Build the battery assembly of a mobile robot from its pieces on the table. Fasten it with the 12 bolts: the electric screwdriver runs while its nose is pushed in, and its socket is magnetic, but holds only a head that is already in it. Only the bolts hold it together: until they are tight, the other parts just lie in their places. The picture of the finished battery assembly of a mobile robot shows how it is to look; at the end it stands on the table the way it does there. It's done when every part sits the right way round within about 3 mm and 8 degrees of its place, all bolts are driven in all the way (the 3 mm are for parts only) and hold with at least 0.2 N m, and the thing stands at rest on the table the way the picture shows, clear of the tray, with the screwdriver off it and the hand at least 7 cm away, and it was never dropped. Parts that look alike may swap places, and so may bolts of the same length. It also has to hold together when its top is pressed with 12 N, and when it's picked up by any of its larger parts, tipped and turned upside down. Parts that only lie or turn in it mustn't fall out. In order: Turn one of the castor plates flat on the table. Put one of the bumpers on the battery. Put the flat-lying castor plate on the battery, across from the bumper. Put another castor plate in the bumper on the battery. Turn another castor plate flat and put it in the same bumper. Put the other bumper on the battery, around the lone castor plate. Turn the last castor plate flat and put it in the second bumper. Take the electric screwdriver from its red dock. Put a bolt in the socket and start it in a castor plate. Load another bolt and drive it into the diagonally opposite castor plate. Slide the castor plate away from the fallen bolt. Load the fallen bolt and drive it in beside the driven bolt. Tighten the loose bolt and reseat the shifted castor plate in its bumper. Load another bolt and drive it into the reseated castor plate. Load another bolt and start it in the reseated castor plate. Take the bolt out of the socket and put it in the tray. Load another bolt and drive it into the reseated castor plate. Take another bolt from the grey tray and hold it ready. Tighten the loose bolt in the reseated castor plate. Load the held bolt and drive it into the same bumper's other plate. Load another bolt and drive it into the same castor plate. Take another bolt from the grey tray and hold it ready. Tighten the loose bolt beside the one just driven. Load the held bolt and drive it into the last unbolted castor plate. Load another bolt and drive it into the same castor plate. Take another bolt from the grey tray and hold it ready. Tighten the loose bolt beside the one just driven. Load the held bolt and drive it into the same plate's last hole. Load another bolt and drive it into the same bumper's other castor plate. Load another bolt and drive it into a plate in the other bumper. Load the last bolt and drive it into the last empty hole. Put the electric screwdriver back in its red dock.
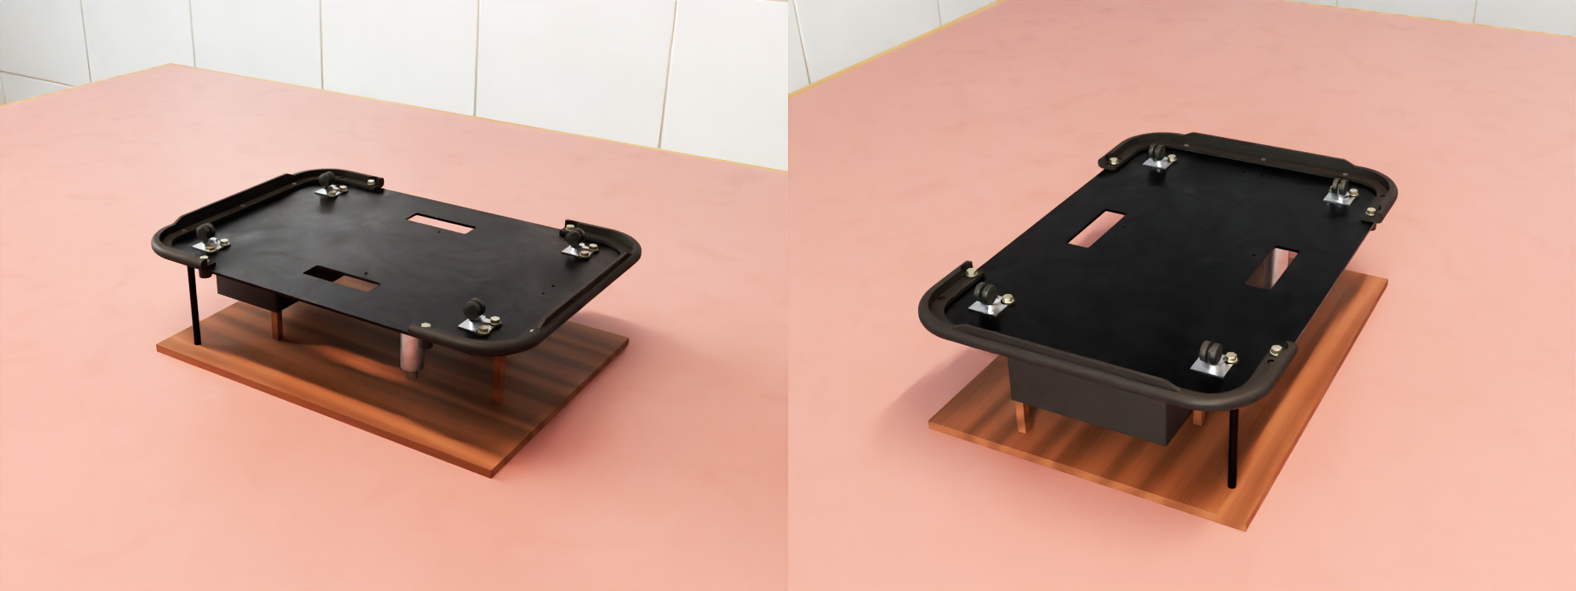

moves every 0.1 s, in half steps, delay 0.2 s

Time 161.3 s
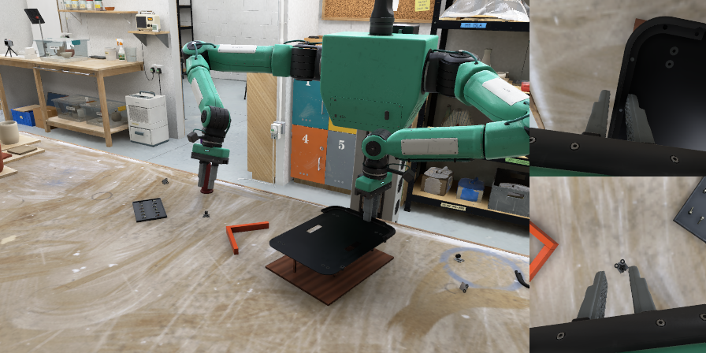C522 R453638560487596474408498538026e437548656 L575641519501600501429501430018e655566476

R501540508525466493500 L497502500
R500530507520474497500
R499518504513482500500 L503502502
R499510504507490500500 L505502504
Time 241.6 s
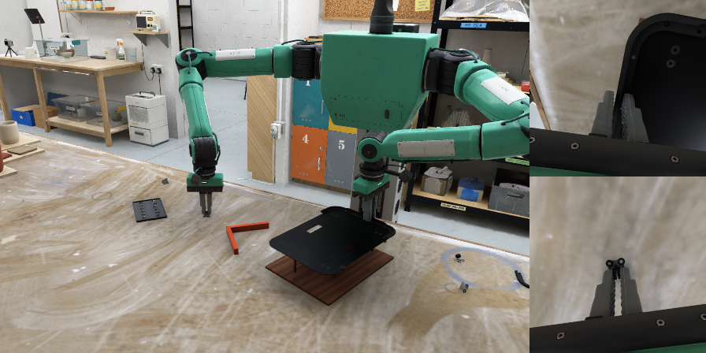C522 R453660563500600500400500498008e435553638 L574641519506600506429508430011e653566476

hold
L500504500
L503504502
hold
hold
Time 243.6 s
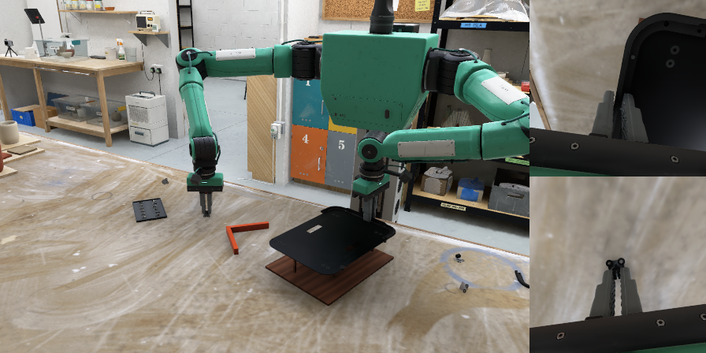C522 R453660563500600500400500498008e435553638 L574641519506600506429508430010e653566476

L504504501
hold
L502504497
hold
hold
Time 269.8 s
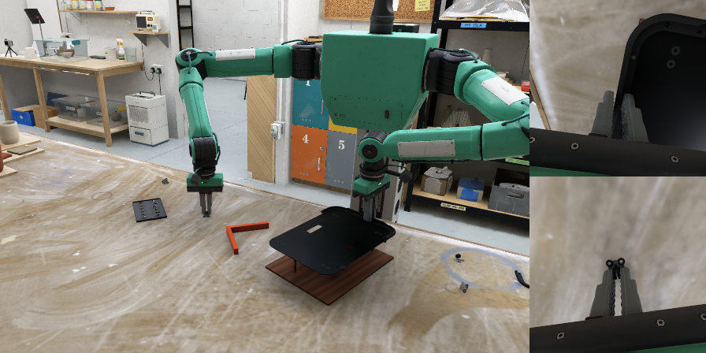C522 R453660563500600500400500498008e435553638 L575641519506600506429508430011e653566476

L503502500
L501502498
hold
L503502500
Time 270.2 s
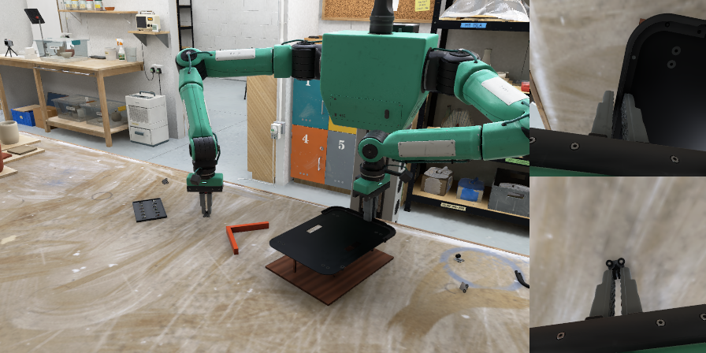C522 R453660563500600500400500498008e435553638 L575641519506600506429508430011e653566476

L504502501
L506500502
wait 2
L503502500
L501500498
L500498500
hold
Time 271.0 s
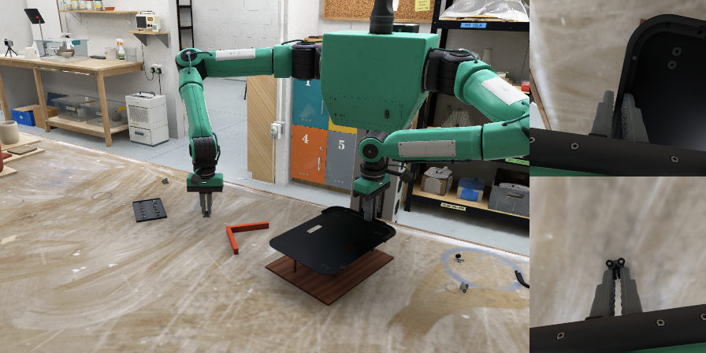C522 R453660563500600500400500498008e435553638 L575641519506600506429508430011e654566476

L502498501
hold
hold
hold
hold
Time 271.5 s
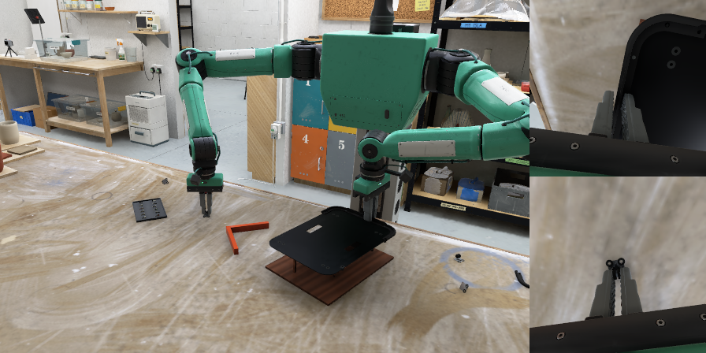C522 R453660563500600500400500498008e435553638 L575641519506600506429508430011e653566476

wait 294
R502496501 L502496501
R502492501 L502492501
R504486501 L504486501
R506478499 L507482500e504484498
R510470493500504500500 L515480496500502500525
R516466482500508500500 L529482491500504500500
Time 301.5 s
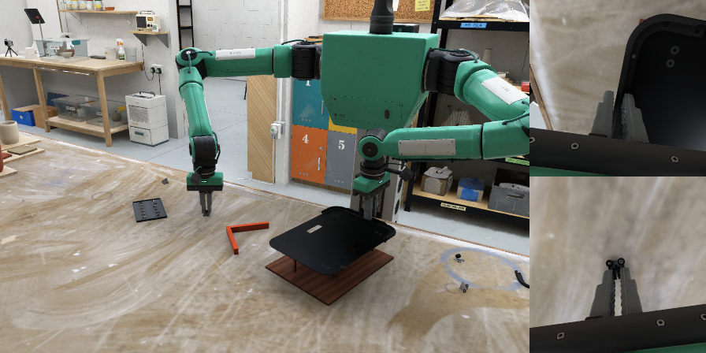C522 R453659563500600500400500498008e435553638 L575639519506600506429508430011e654565476

R528466469500510500500 L546488489499506502500
R546466452500514500500 L565496483498508503500
R561470438500520500500 L581504478498510503500
R568474428500524500500e507496413 L593512475498512503500e606486529
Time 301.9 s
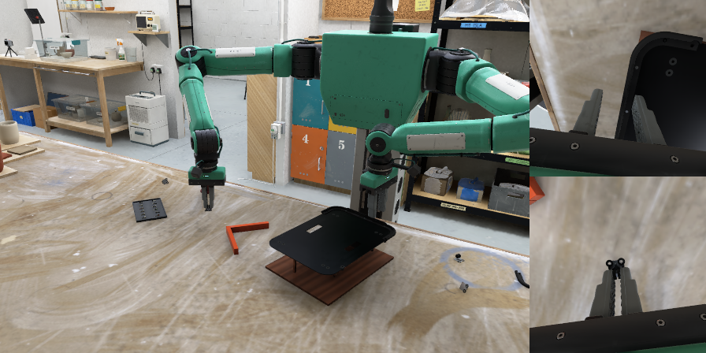C522 R456653559500600500400500503008e435551636 L580636517506600505427508432036e660562477

R571478421500526500500 L601518475498514503500
R571474418499526502500 L602522473498514503500
R571472418500524500500 L601526475498514503500
R567472416500526500500e529496400 L598524475498512503500e605484563
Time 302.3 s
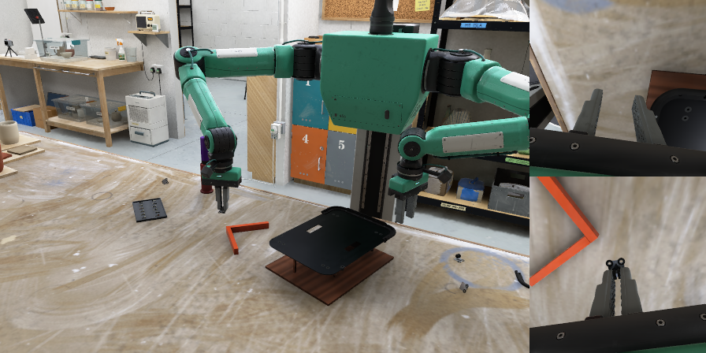C522 R470647543500600500402500520008e437550619 L600639512503600503421504439036e683559483

R565474416500526500500 L590522479498512503500
R565476419500526500500 L579522481498512503500
R566478424498526499500 L565522483497508500500
R569480424497526500500 L551520485497506500500
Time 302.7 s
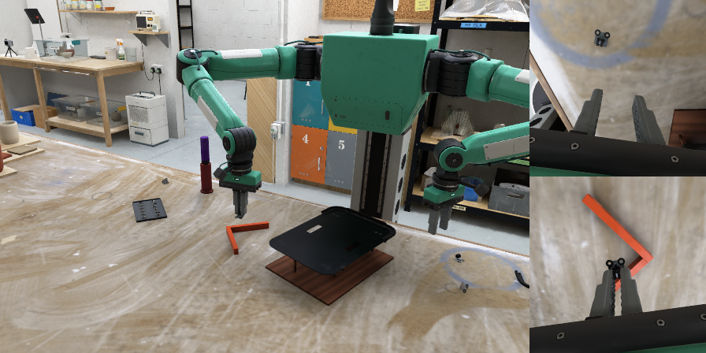C522 R485642525500600501408500539008e443549599 L621644506501600501415501447036e707557497

R566480424499526502500e552498416 L532516491
R564484423500526500500 L516510495500502500500
R562488426498524499500 L504506498
R554494440498520499500
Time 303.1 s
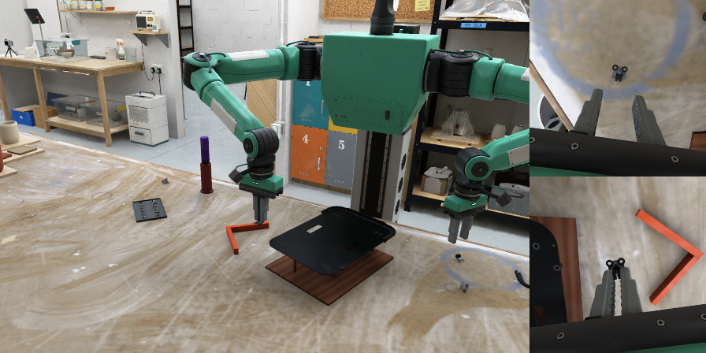C522 R500637508500600500417500556008e452550581 L632649503500600500413500451036e716555506

R544492451498516499500
R533496465500512500500
R521500478499508502500
R511502488
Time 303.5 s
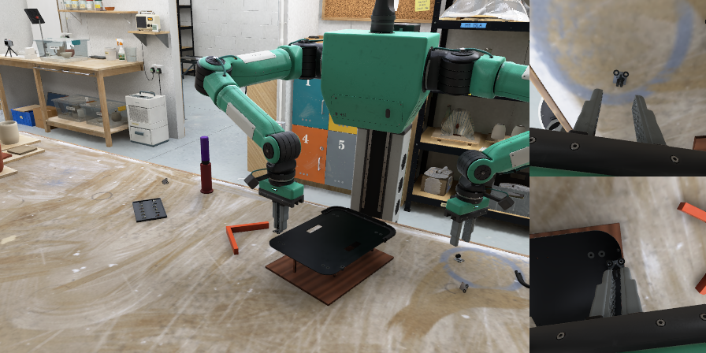C522 R512636493501600500427500569008e463551567 L633650503500600500412500452036e716554506

R505502496
hold
hold
hold
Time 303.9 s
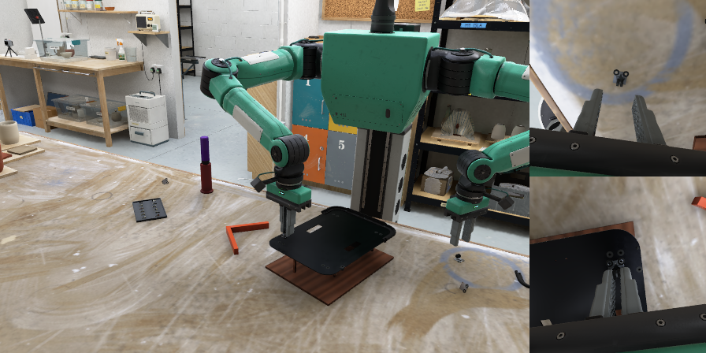C522 R515636490500600500430500571008e467552564 L633650503500600500412500452036e716554506

hold
R499498502500502500500
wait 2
R499498504
hold
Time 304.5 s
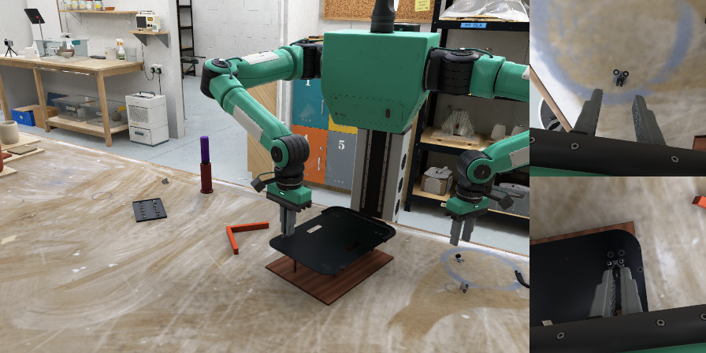C522 R515636489500600500430500572008e467552564 L633650503500600500412500452036e716554506

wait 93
R499500502 L499504502
R499504502 L499510502500500500490
R496508502 L497520500
R494512501 L497526500
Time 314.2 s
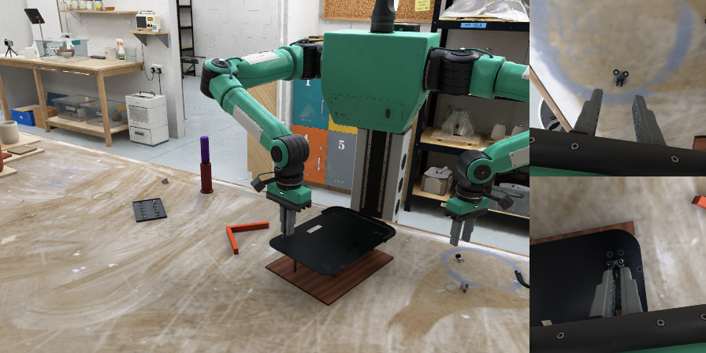C522 R515636490500600500430500572008e467552564 L632650503500600500412500452036e716555506

R496512502 L500530500
R499512502 L500528500
R499508502 L499524502
R499506502 L499518504
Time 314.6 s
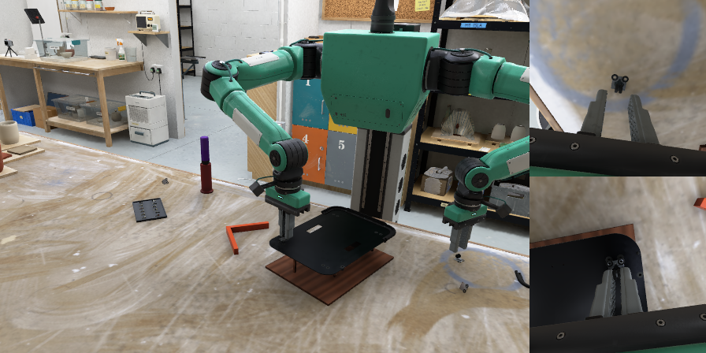C522 R515639489500600500430500572008e467554564 L632656502500600500412500452026e714557504

L499510504
R498502503 L500506503
L502502501498500499500
hold
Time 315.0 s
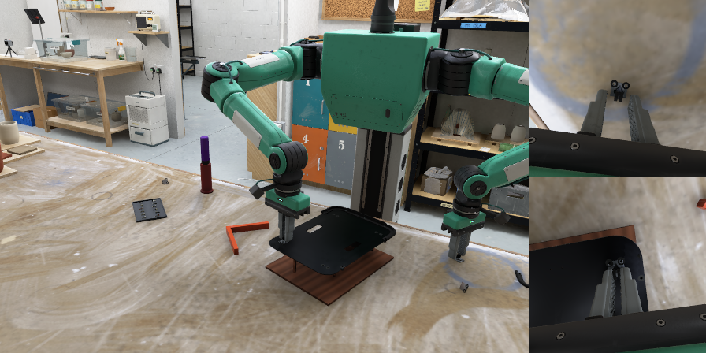C522 R514640489500600500430500572008e467554564 L632660502500600500412500452026e712558503

hold
L498498503500500500482
hold
L499498502
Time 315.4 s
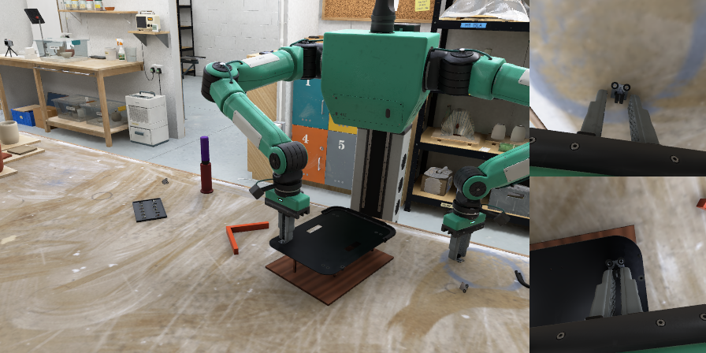C522 R514640489500600500430500572008e467554564 L632661502500600500412500452026e712559503

hold
hold
hold
hold
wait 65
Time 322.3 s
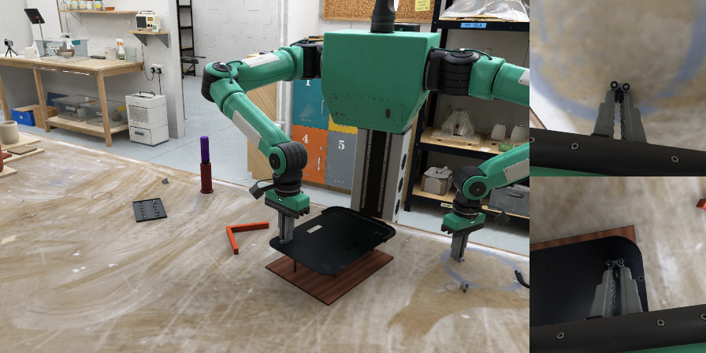C522 R514640489500600500430500572008e467554564 L632661502500600500412500452008e712559502

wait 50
R500502503500500500514
hold
hold
hold
hold
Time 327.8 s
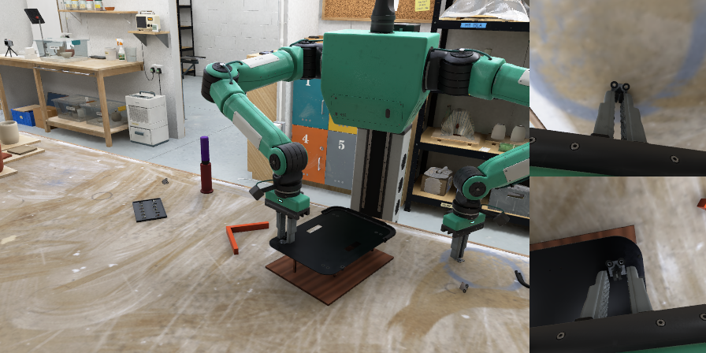C522 R515641489500600500430500572022e467555564 L632661502500600500412500452008e712559502

R498494503 L499494502
R498488503 L498490503
R496480505 L495482504500502500500
R497472508500502500508 L493472502500504500500
R491462516501506498500 L488458503500510500500
R483458527501510498500e477472521 L482446504500518500500
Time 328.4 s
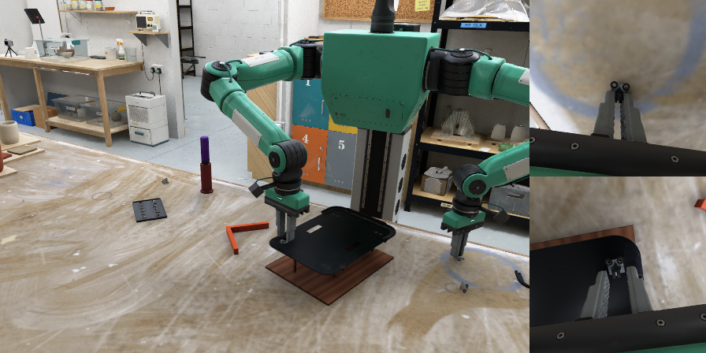C522 R514639489500600500430500572022e467554564 L632659502500600500412500452008e712558503

R469462542500514497500 L472436504500526500500e493486490
R458466556501518496500 L459430505500536500500
R446472567504520495500 L448426504500544500500
R441480573504524495500 L439428505500550500500
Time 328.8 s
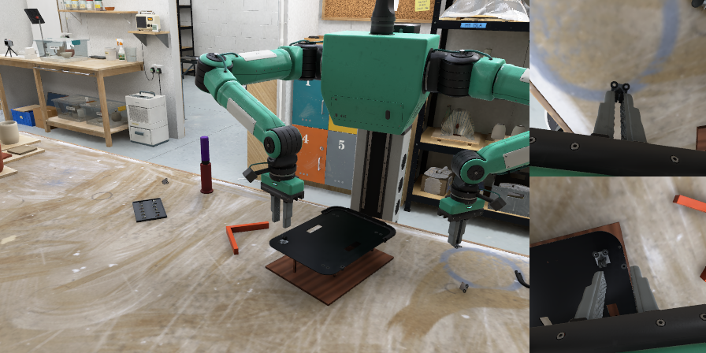C522 R510631495501600500436501577030e461548570 L628648502500600500407500464008e713556503

R439488579504526495500e450488578 L429434505500556500500
R439494582504526495500 L422444507500556500500e423484443
R437500585504526495500 L415458507500556500500
R437500585504524495500 L410472503500556500500
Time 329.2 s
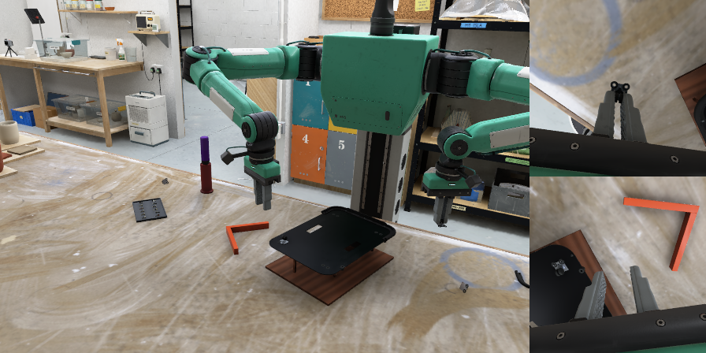C522 R498627510505600501450501587030e449545586 L615633503500600500400500500008e704553495

R437502588505524494500 L410494503500556500500
R437500588502526494500e468500601 L412510502500554500500
R434500586502526494500 L425520504500546500500e409510468
R428500584502526494500 L438524504499538502500
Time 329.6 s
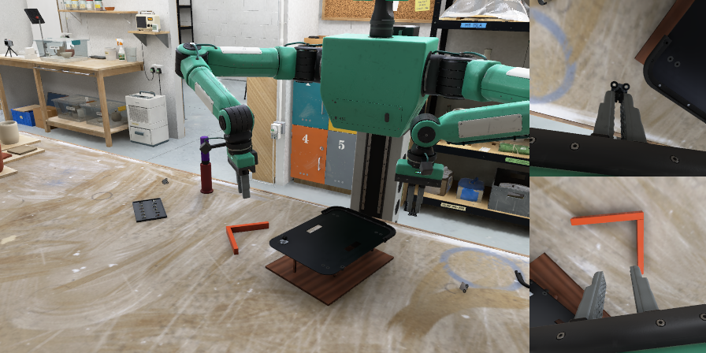C522 R484627528509600502468501595030e440545607 L596627503500600500409500542008e684550483

R430500585502526494500 L456530502500530503500
R434496583501524496500 L470528500500520503500
R434496583501526496500 L486522499499512502500
R434500586501526496500 L496512499
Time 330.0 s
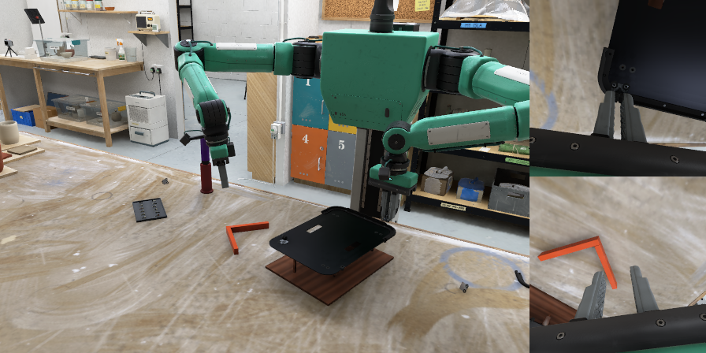C522 R469627546514599501487501599030e435545631 L582632504500600500426500567008e667552477

R437500588501526496500 L500504500
R440498588502526494500
R437498585502524494500
R433498580499524494500
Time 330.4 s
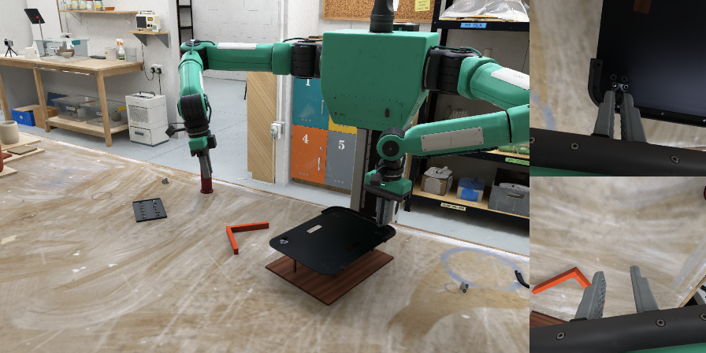C522 R454627565518598498507501600030e437547655 L579636503500600500430500571008e665554477

R433498577498526496500
R433498580498526496500
R437498582499526494500e530510567
R441498583499526494500 Le497496498
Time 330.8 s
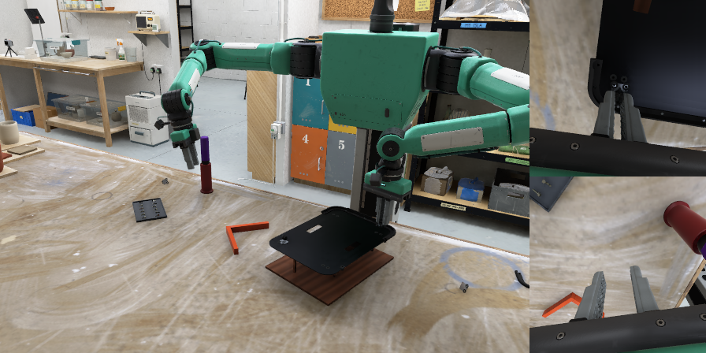C522 R440627582522597493526501597030e442548675 L579636503500600500429500571008e665554477

R441496583498526496500e533512557
R441494580498524496500
R437498578498526496500
R438506574498526496500
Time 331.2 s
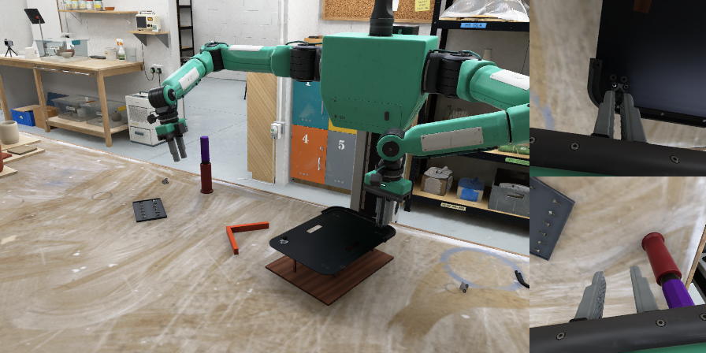C522 R426627600524596487544501590030e450551690 L579636504500600500430500571008e664554477

R443516567498524496500e515508521
R450530565498526496500
R457548555498526496500
R462560549497524498500
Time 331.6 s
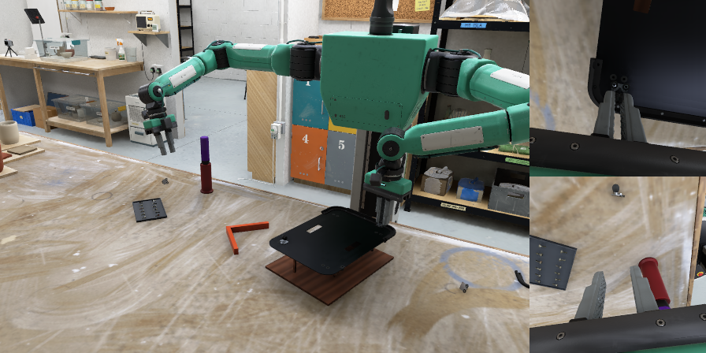C522 R412629616524595481560501580030e455551697 L579636503500600500429500571008e664554477

R467564541497520498500
R475560534498518499500
R481550523498514499500
R486540515497510500500
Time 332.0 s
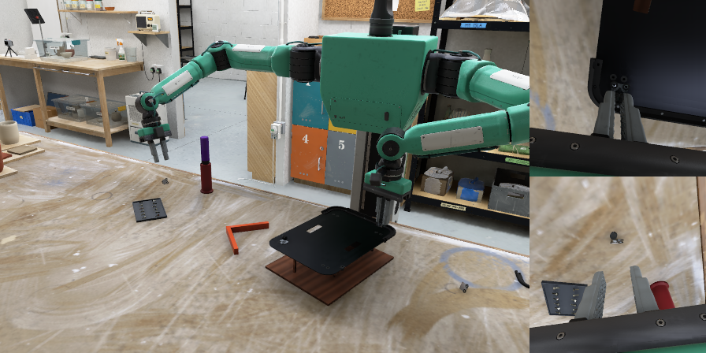C522 R403641627524594475573500568030e455551696 L579636503500600500429500571008e664554477

R494524508499506502500
R502512504
hold
hold
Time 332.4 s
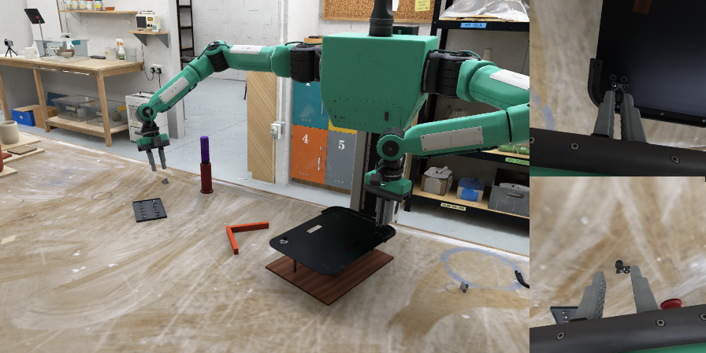C522 R399651631522593472579500562030e452551693 L579636503500600500429500571008e664554477

hold
R502498501
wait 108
R502502497500502500500 L503502500
R504508495500502500490 L503504500
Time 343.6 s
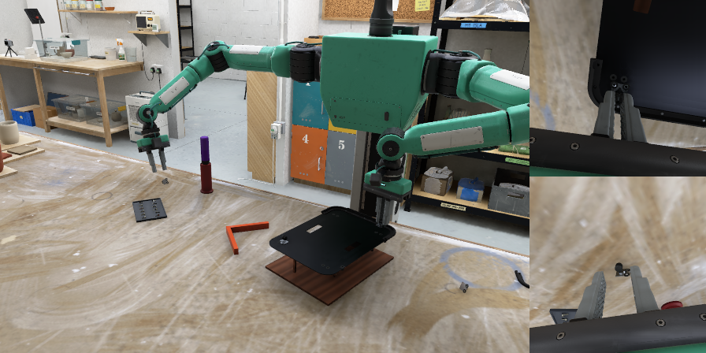C522 R399651631522593472579500562030e452551693 L579636503500600500429500571008e664554477

R508516493 L504508498500502500500
R512522491 L502512497
R513526490 L502514497
R512526491500502500500 L501514498
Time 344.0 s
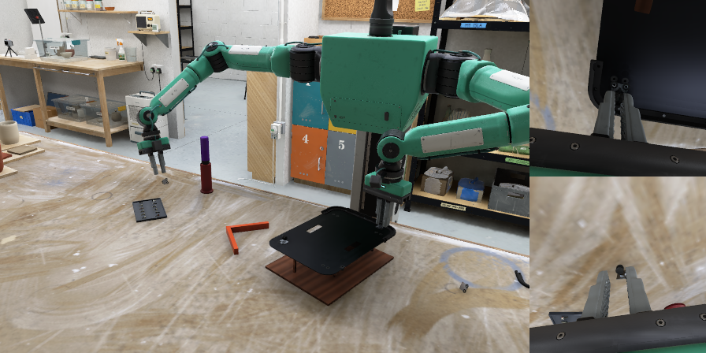C522 R400654630522593471579500561020e451551692 L579637503500600500430500571008e664555477

R508522493 L501512498
R504514498 L503506500
R504506498 L504502501
R506502499 L503502502
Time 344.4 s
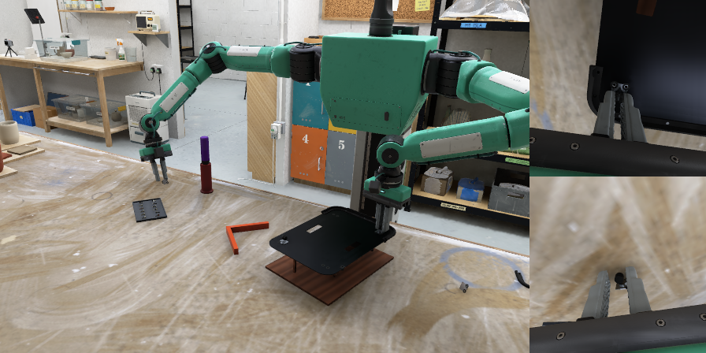C522 R402660628521593471580500560020e449552689 L579640502500600500430500572008e664556477

hold
R502498501
R500498500500500500489
hold
